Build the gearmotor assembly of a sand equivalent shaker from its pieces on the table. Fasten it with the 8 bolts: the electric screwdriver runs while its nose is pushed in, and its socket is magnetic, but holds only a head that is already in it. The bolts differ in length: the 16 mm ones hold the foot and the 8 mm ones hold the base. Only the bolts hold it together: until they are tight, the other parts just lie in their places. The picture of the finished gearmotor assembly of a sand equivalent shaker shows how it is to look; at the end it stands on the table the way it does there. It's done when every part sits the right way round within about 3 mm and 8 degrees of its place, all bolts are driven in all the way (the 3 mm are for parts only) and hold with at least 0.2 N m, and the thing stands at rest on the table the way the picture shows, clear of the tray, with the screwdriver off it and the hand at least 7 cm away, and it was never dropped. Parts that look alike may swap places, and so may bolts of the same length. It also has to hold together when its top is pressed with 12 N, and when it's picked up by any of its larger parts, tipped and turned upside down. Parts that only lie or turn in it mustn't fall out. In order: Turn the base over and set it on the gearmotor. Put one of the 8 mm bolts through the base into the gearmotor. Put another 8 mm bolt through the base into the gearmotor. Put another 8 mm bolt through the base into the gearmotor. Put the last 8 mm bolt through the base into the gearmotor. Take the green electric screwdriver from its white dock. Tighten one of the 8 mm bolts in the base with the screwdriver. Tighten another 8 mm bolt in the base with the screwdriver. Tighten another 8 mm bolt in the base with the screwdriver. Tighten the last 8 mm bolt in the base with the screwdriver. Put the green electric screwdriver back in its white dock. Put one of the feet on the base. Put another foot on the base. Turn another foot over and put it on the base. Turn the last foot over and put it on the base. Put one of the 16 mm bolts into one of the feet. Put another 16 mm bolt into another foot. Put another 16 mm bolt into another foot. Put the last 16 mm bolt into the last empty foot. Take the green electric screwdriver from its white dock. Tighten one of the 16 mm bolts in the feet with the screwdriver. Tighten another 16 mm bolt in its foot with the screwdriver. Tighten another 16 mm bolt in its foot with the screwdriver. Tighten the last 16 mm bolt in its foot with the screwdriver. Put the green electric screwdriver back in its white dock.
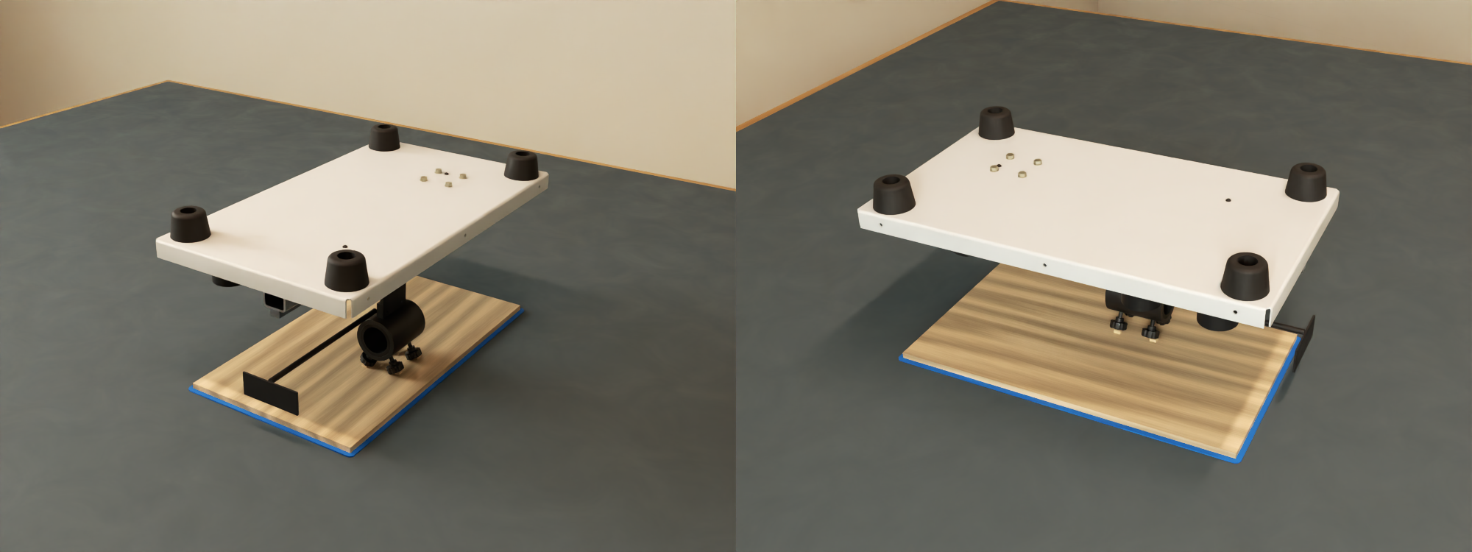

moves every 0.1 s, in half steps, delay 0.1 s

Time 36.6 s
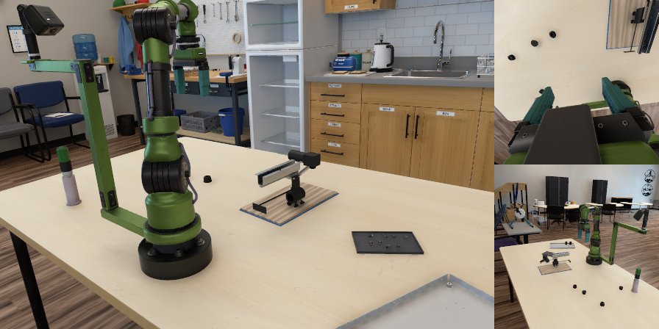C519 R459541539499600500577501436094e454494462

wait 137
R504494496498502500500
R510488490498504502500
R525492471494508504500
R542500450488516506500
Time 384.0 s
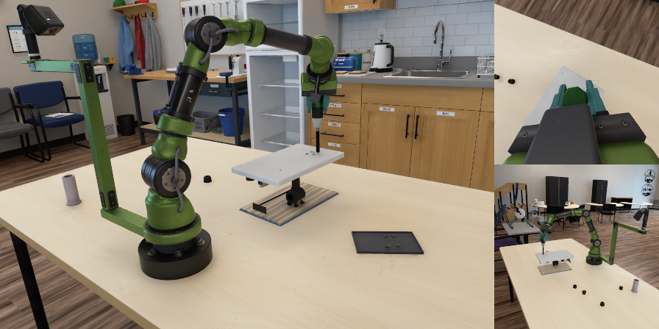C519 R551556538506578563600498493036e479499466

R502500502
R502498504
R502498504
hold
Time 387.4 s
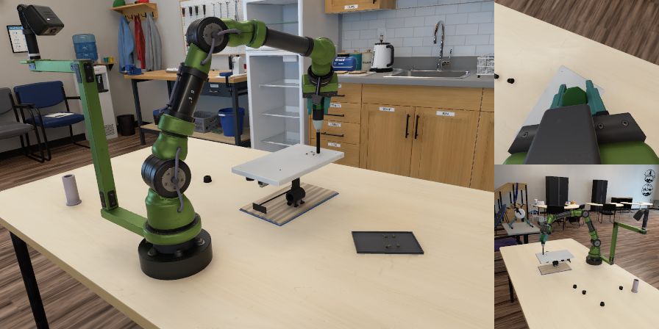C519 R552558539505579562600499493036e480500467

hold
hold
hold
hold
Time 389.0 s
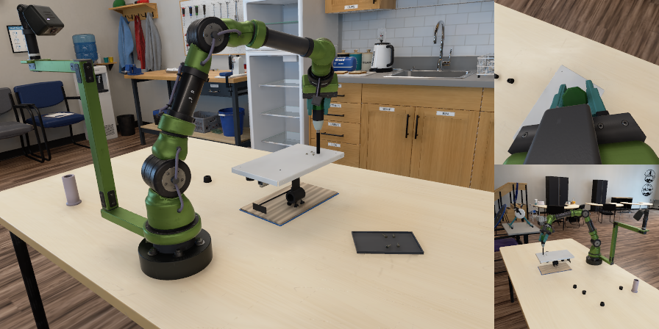C519 R552558539505578562600499493036e480500467

hold
hold
hold
hold
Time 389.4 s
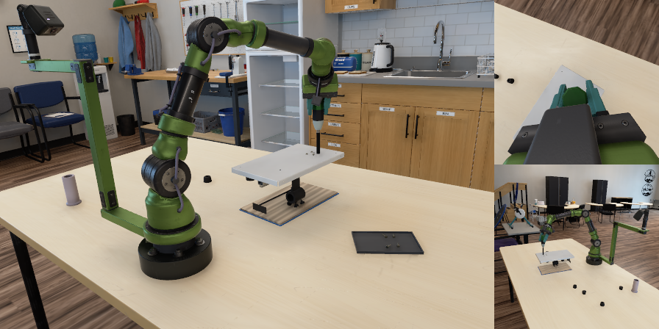C519 R552558539505578562600499493036e480500467

hold
hold
hold
hold
hold
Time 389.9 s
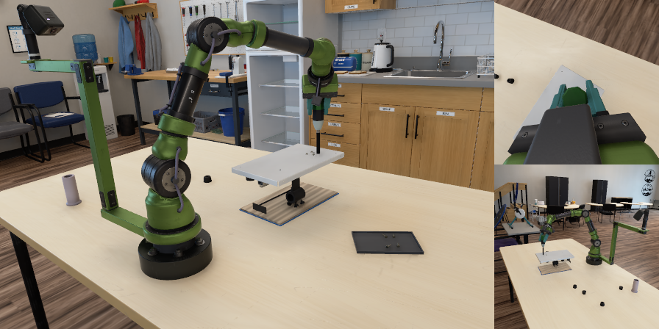C519 R552558539505578562600499493036e480500467

hold
hold
hold
hold
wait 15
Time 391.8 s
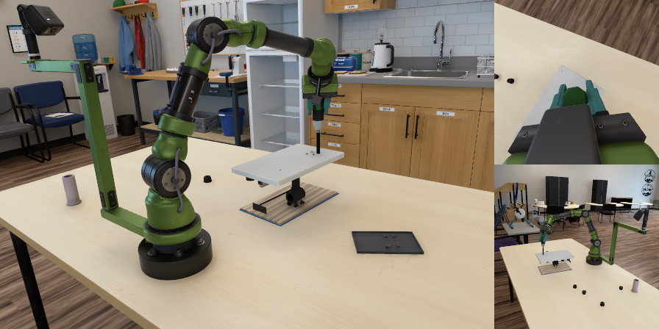C519 R552558539505578562600499493036e480500467

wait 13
R500506502
R500494500
R498480500
R492468492500500500500
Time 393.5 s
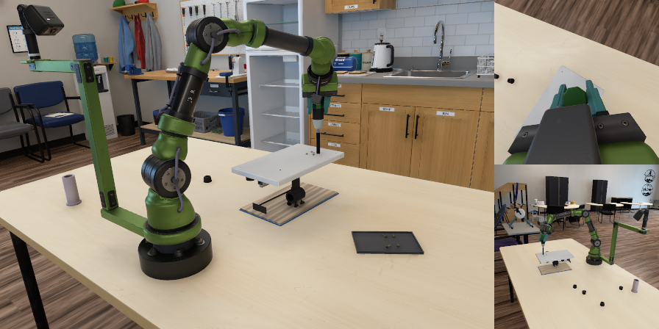C519 R552557539505578562600499493036e480500467

R481458483498498502500
R481480479
R485502483
R492514490
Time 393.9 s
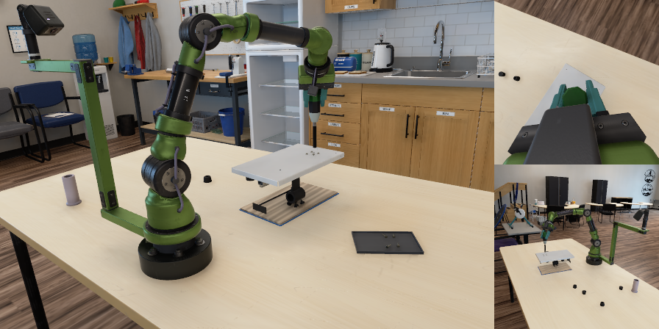C519 R548552535504579561600500494036e476498464

R498512498
hold
hold
hold
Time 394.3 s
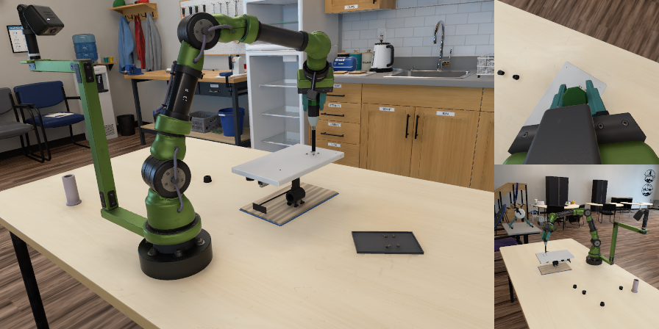C519 R548554535504579561600500494036e476498464

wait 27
R500502500
R498504498
R498506498
R500504500
R500504500
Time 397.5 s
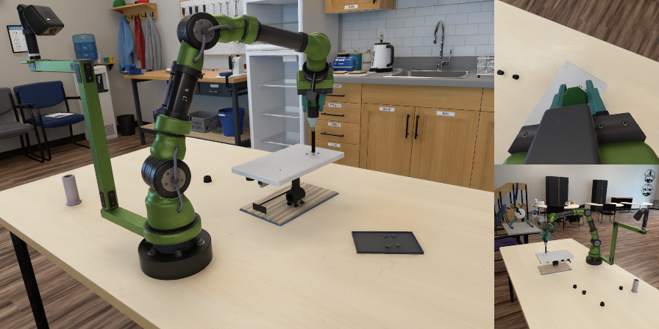C519 R547555535504579561600500494036e476498464

R500504500
R500504500
R500504500
R500504500
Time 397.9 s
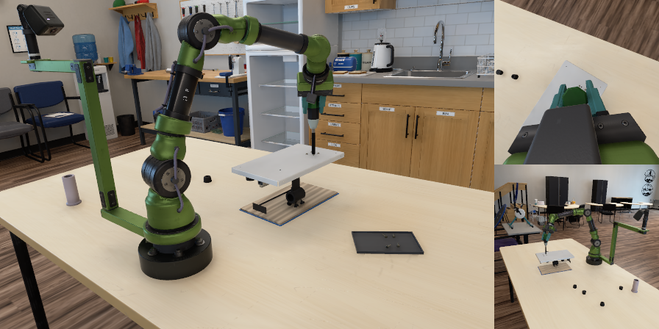C519 R547556535504579561600500494036e476498464

R500506500
R500510500
R500510500
R500512502
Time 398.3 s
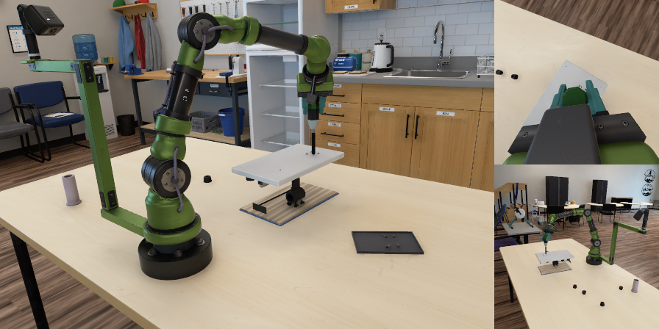C519 R547556535504579561600500494036e476498464

R500514502
hold
R500512500
hold
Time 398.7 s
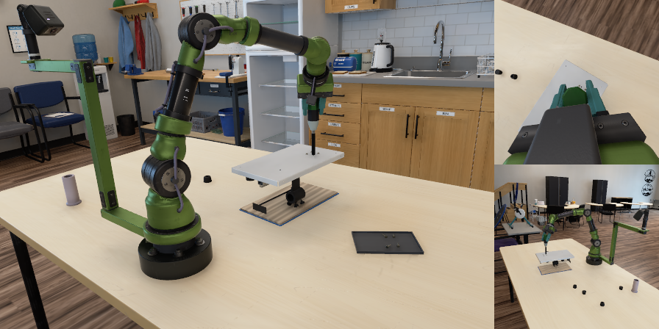C519 R547557535504579561600500494036e477498464

hold
hold
hold
hold
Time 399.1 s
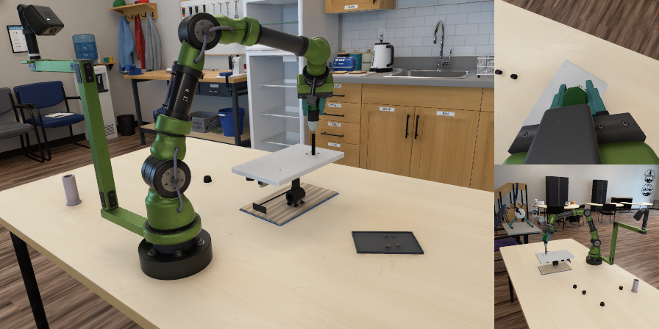C519 R547557535504579561600500494036e477498464

R500510500
hold
hold
hold
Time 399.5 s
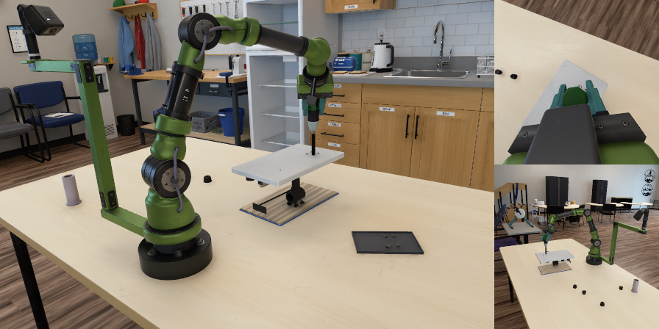C519 R547558535504579561600500494036e477498464

hold
R500510500
hold
hold
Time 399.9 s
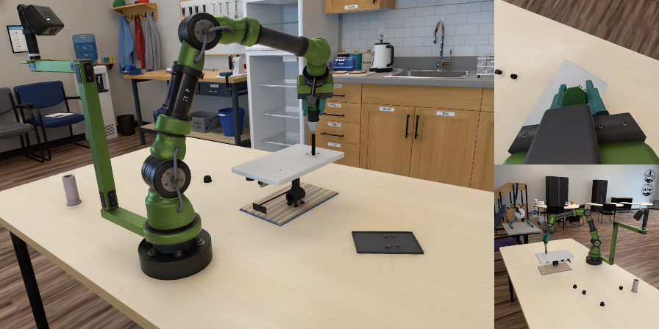C519 R547558535504579561600500494036e477498464

hold
hold
R500510502
hold
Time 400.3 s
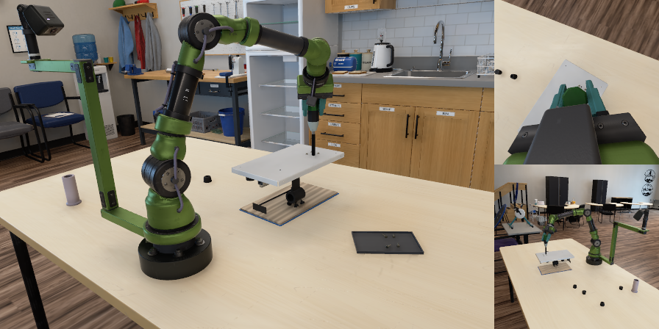C519 R547558535504579561600500494036e477498464

hold
hold
hold
hold
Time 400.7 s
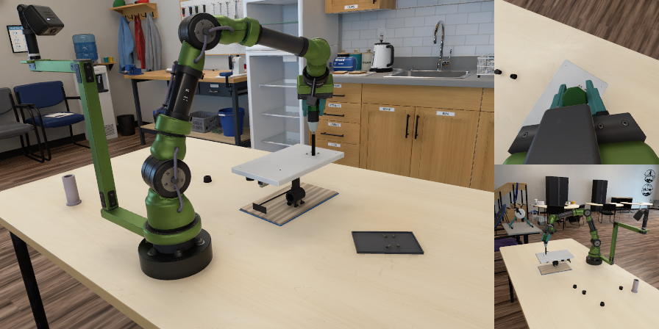C519 R547558535504579561600500494036e477498464

hold
hold
R500510500
hold
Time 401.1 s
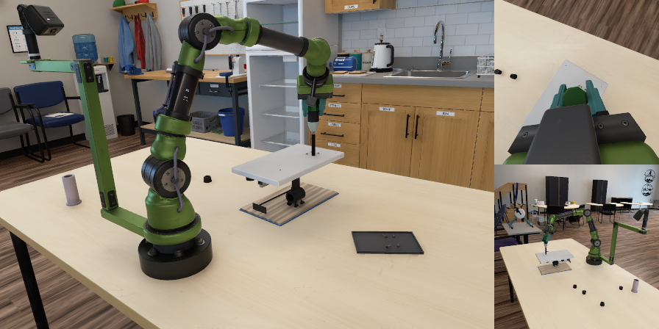C519 R547558535504579561600499495036e477498464

hold
hold
hold
hold
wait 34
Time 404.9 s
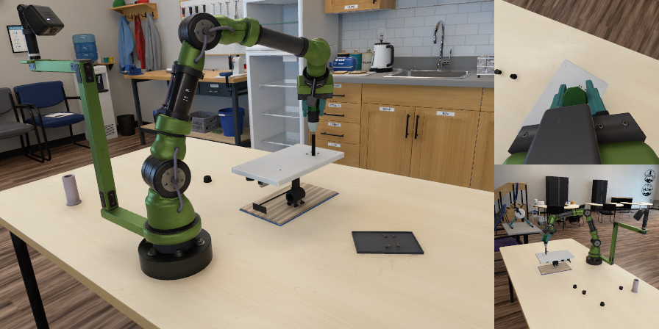C519 R547558535504579561600500494036e477498464

hold
hold
hold
hold
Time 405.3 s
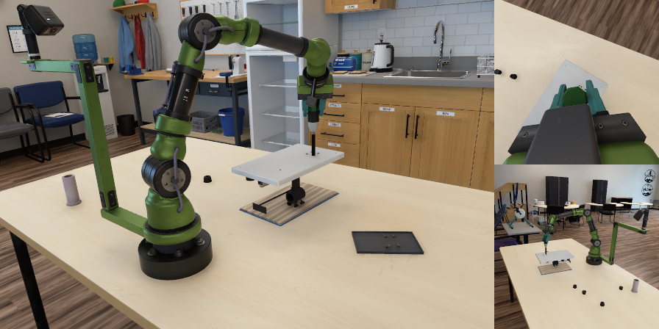C519 R547558535504579561600500494036e477498464

hold
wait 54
R498506500
R498500500
R500490500
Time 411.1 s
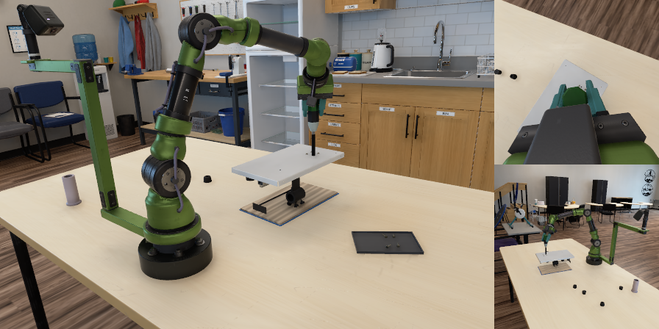C519 R547558535504579561600499494036e476498464

R498478500
R482468503500496504500
R458466506500492506500
R428476509502488508500
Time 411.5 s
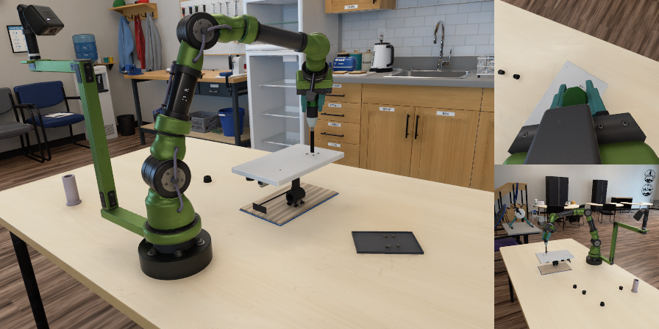C519 R545553535501579561600501496036e474497463

R404488510502482510500
R392496510502480512500
R390500510502478512500
R390504510502478510500
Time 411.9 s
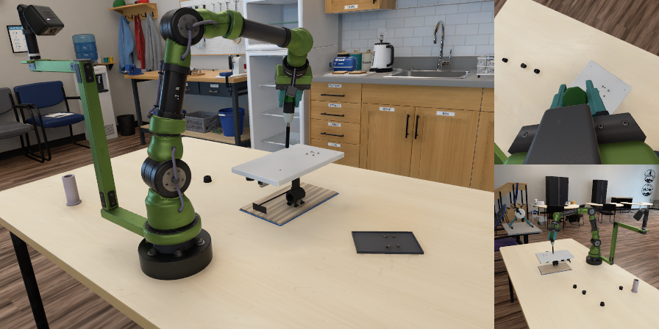C519 R523551537488577562599509509036e465494458

R390506510500476510500
R390506510500474510500
R390506510502474508500
R390506510502474506500
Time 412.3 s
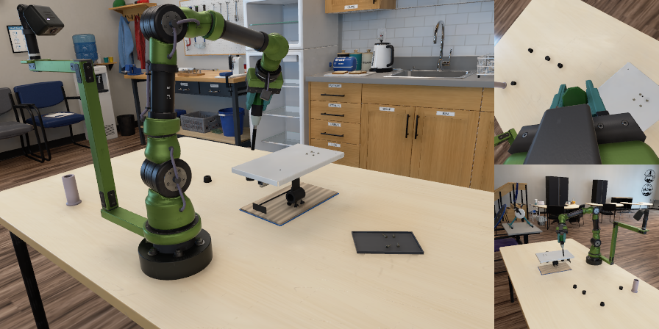C519 R499552540471575559595515527036e458493454

R392506508502472506500
R394506508502468506500
R392504508502464502500
R392504506502460500500
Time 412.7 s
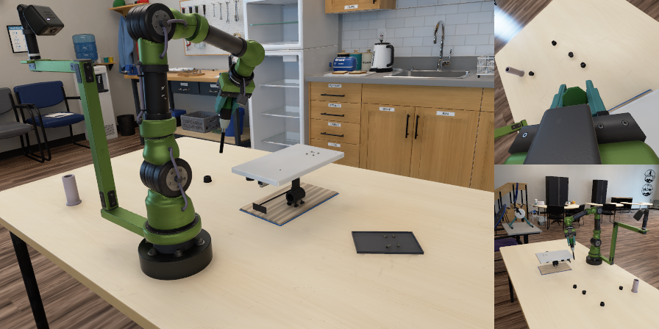C519 R475554542456573552586518548036e454493451

R394504504502458498500
R394504504502454496500
R394502504502452496500
R396502502502452496500
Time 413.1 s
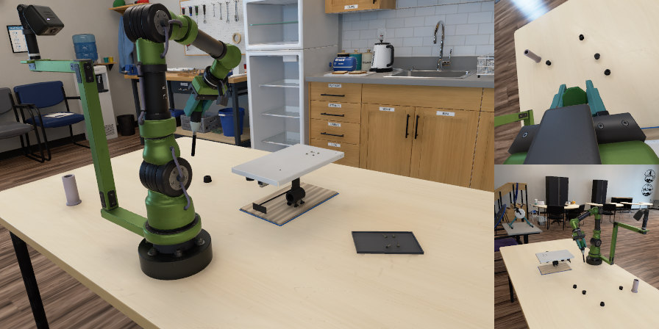C519 R450555543443574536565515574036e454493453

R394500500502454496500
R394498500504458496500
R396498500504462496500
R400498498504466496500
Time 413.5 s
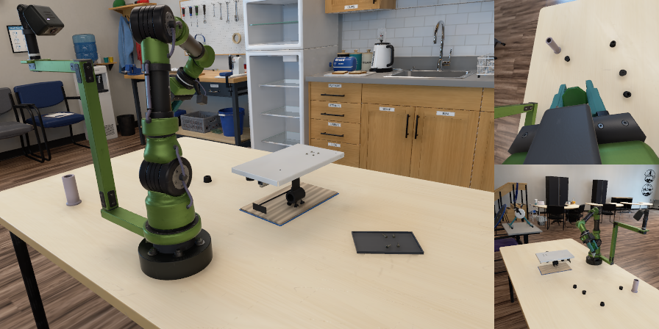C519 R427555543436575516537511592036e455493459

R398498498504470498500
R398500498504474498500
R398500498504478498500
R398500498506480498500
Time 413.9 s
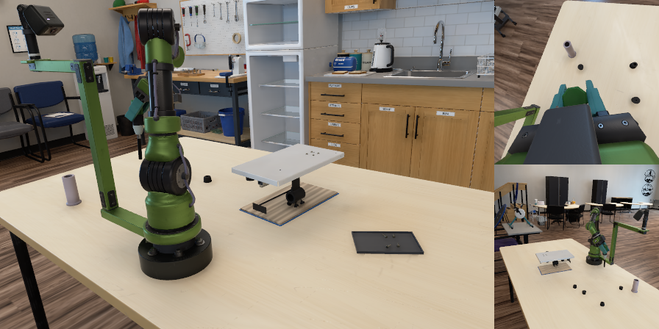C519 R404556542436577504516508598036e455495466

R398502500506480500500
R398502502504482500500
R400502500504484500500e474516549
R400504500506486498500
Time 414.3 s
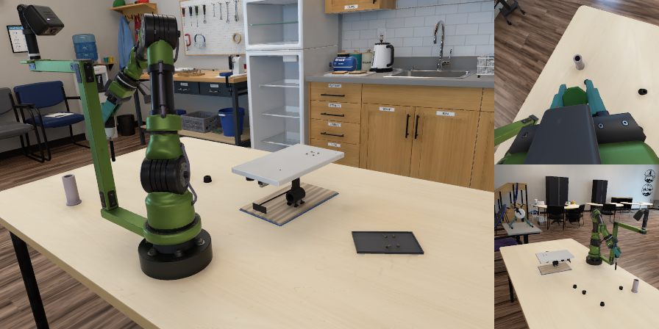C519 R378556541437578496499505600036e451498477

R398508500506486498500
R398510502504488500500
R398514504504488500500
R412520503504490498500
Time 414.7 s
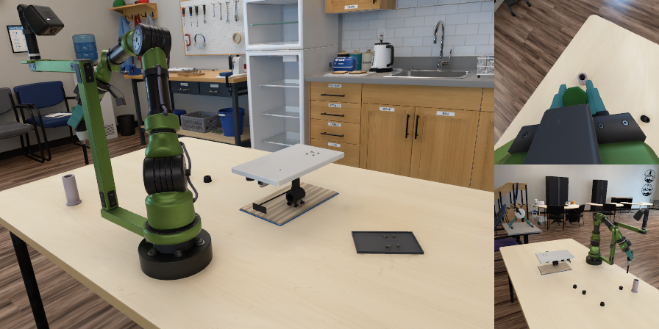C519 R358559541439579492490502599036e442504488

R432526503e465532539
R460526503502498500500
R486522503
R498512502
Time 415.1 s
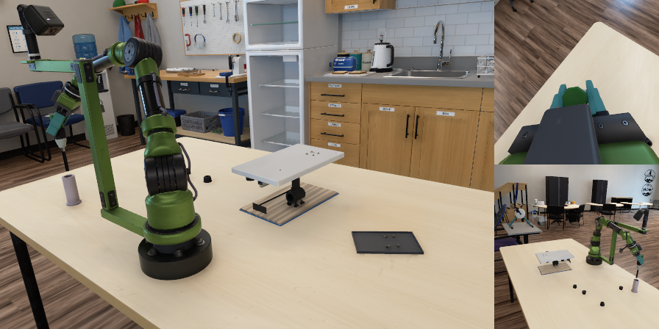C519 R345564541440580491485500599036e437509494

hold
hold
hold
hold
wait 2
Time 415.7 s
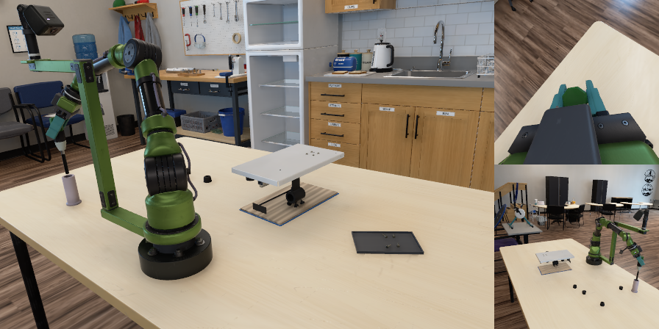C519 R345565541440580491486500599036e437509494

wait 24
R500504500
R500512500
R500524500
R500538500
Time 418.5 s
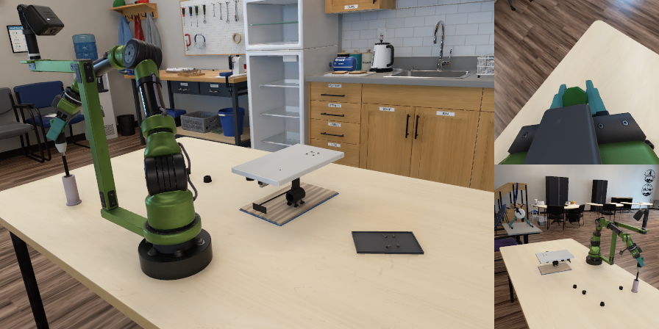C519 R345568541440580491486500599036e437510495

R500548500
R502552500
R502552500
R500548500
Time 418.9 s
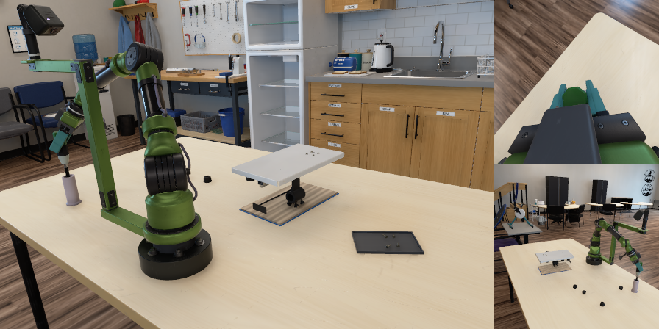C519 R345580541440579491486500599036e437512498

R500542500
R500530500
R500522500
R500518500
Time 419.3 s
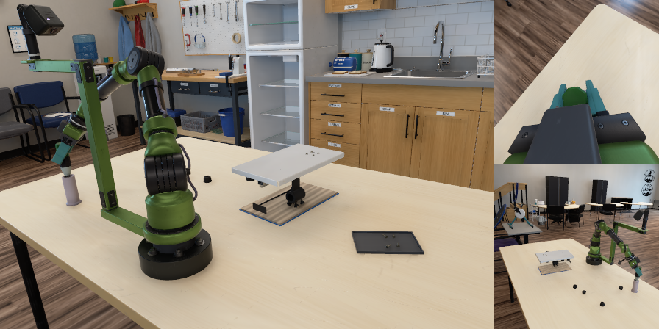C519 R345587541440580491486500599036e436515501

R500514500
R502510500
R502506500
hold
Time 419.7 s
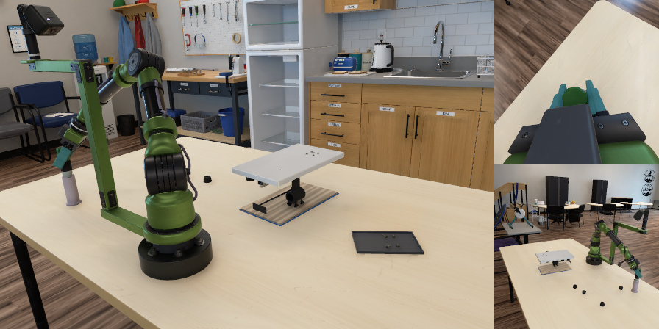C519 R345590541440580491486500599036e436515502

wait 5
R500500500500500500520
R500502500
hold
hold
hold
hold
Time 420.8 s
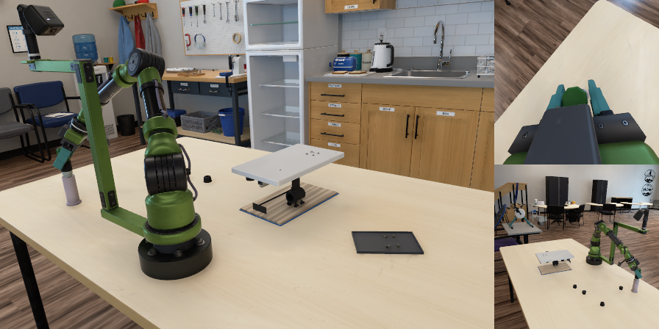C519 R345590541440580491486500599056e436516502

hold
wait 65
R502494500
R506482502
R514462503
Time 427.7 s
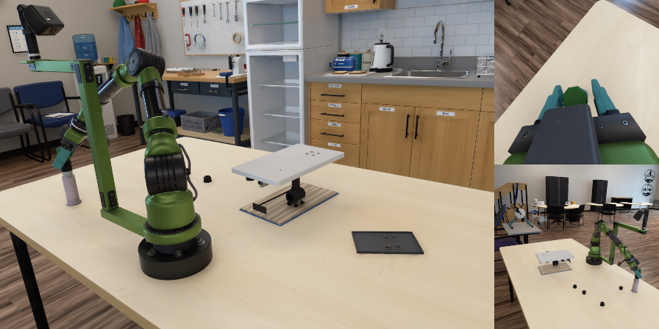C519 R346589542440580491486500599056e437515501

R522440503
R536436505500498498500
R554450510502498494503
R575474515502498490500
